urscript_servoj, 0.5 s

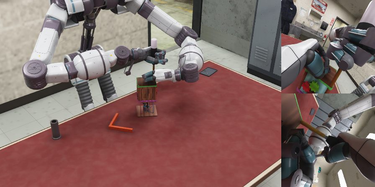R joints 75 48 -75 129 10 -12 -34, 602 91 331, 86 51 -6, -51 86 1, 0, tips 47 75 129, 30 49 83, 7 48 83. L joints 71 33 -63 87 138 -80 -28, 535 -17 224, -86 -30 -41, -18 94 -29, 0, tips 23 -53 133, 28 -64 135, 9 -55 84. Torso joints 494. Base. Camera 1909 -1137 1180, -67 53 -51, 63 78 -2
servoj([1.3145, 0.8354, -1.3147, 2.2492, 0.1673, -0.2049, -0.5900]) # right
rq_move(255) # right
set_thumb([0.047, 0.075, 0.129]) # right
set_index([0.030, 0.049, 0.083]) # right
set_middle([0.007, 0.048, 0.083]) # right
servoj([1.2325, 0.5800, -1.0935, 1.5142, 2.4099, -1.4010, -0.4814]) # left
rq_move(255) # left
set_thumb([0.023, -0.053, 0.133]) # left
set_index([0.028, -0.064, 0.135]) # left
set_middle([0.009, -0.055, 0.084]) # left
set_torso([0.494])
set_base([0.000, 0.000, 0.0000])

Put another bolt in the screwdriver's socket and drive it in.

servoj([1.2826, 0.8321, -1.2974, 2.2390, 0.1380, -0.1853, -0.6029]) # right
set_thumb([0.046, 0.079, 0.127]) # right
set_index([0.031, 0.055, 0.072]) # right
set_middle([0.008, 0.056, 0.073]) # right
servoj([1.2345, 0.5792, -1.0937, 1.5126, 2.4094, -1.4020, -0.4805]) # left
set_thumb([0.025, -0.060, 0.129]) # left
set_index([0.029, -0.057, 0.131]) # left
set_base([0.000, 0.000, -0.0002])
